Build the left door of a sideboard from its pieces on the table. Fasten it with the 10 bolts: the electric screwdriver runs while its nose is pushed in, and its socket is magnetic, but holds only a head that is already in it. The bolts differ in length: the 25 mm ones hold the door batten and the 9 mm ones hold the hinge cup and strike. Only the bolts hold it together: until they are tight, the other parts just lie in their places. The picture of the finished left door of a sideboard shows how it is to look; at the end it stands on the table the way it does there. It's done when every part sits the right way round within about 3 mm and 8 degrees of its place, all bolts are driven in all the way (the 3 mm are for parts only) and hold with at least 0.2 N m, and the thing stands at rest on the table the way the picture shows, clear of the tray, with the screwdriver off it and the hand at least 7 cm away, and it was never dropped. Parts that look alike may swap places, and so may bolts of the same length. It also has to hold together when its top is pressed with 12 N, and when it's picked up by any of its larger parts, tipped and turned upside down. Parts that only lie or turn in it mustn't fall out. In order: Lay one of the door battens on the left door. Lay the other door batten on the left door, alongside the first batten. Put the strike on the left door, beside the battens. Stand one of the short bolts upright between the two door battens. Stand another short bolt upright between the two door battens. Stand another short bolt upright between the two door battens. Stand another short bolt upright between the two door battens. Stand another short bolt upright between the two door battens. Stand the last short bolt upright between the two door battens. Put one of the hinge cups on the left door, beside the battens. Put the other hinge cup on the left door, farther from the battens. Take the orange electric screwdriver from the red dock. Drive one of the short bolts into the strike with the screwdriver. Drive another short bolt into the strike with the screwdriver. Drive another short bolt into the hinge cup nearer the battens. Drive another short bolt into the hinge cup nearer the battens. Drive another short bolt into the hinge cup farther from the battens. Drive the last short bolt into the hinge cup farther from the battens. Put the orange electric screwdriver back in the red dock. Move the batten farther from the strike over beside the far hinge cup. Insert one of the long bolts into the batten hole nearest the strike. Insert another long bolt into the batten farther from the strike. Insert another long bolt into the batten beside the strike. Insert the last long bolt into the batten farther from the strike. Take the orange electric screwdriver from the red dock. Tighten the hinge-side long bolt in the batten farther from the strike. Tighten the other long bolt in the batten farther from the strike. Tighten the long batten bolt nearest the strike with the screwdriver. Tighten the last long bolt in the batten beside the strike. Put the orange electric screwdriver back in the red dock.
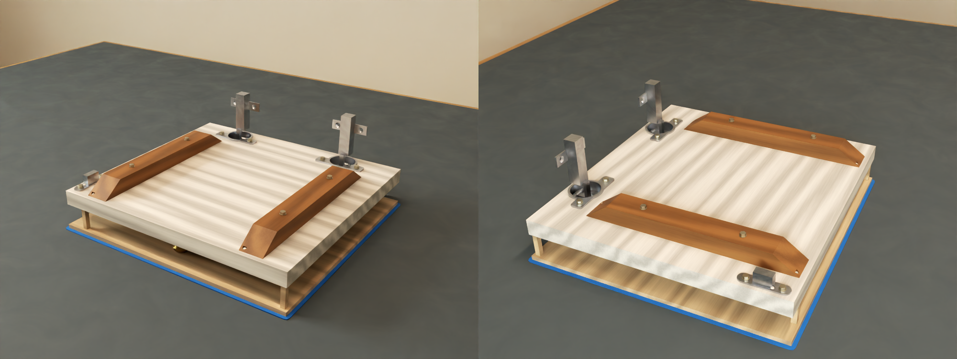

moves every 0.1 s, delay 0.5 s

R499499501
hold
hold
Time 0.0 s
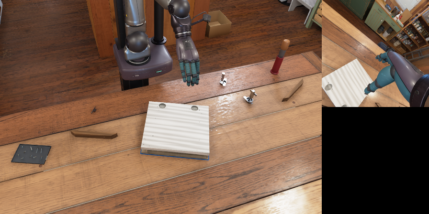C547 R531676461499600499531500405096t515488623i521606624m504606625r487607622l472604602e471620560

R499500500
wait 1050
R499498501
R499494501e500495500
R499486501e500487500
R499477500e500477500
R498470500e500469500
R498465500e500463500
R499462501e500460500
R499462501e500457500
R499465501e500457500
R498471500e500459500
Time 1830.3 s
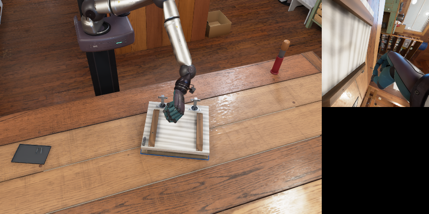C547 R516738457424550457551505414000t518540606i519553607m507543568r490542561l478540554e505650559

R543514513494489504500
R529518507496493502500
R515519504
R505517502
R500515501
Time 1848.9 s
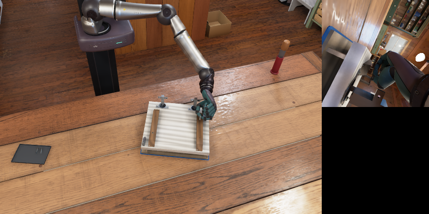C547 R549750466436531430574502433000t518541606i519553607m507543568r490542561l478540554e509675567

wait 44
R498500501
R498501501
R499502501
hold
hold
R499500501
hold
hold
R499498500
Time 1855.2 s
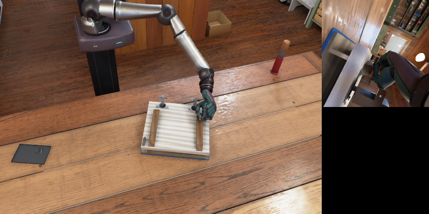C547 R549751466436531430574502433000t518541606i519553607m507543568r490542561l479540554e508676567

hold
R499499501
R499501501
hold
hold
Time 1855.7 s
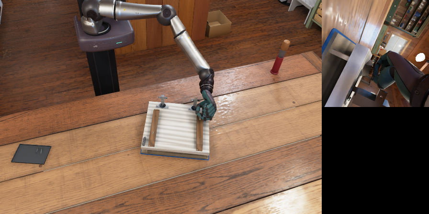C547 R549751466436531430574502433000t518541606i519553607m507543568r490542561l479540554e508676567

hold
hold
hold
hold
hold
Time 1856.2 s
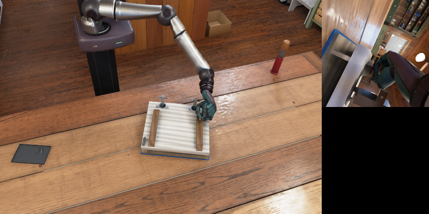C547 R549751466436531430574502433000t518541606i519553607m507543568r490542561l479540554e508677567

hold
hold
hold
hold
hold
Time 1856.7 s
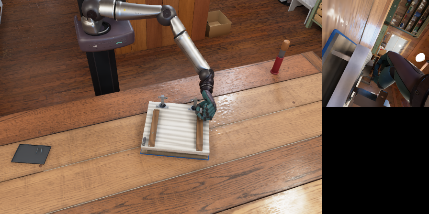C547 R549751466436531430574502433000t518541606i519553607m507543568r490542561l479540554e508677567

hold
hold
hold
hold
hold
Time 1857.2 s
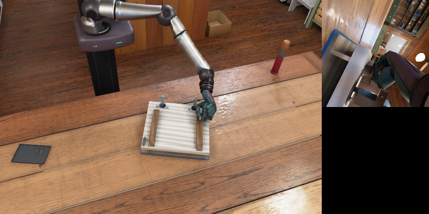C547 R549751466436531430574502433000t518541606i519553607m507543568r490542561l479540554e508677567

hold
hold
hold
hold
hold
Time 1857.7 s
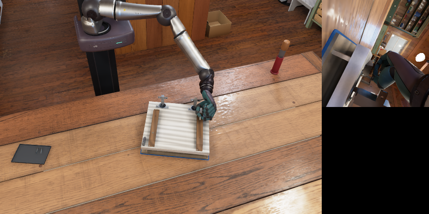C547 R549751466436531430574502433000t518541606i519553607m507543568r490542561l479540554e508677567

hold
hold
hold
hold
hold
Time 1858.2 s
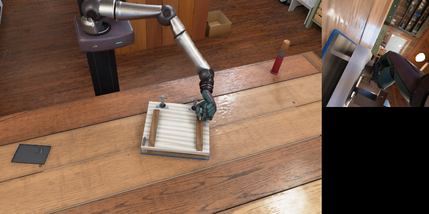C547 R549751466436531430574502433000t518541606i519553607m507543568r490542561l479540554e508677567

hold
hold
hold
hold
hold
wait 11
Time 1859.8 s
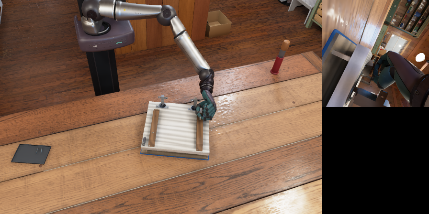C547 R549751466436531430574502433000t518541606i519553607m507543568r490542561l479540554e508677567

hold
hold
hold
R499500501
hold
R499501501
hold
R499500500
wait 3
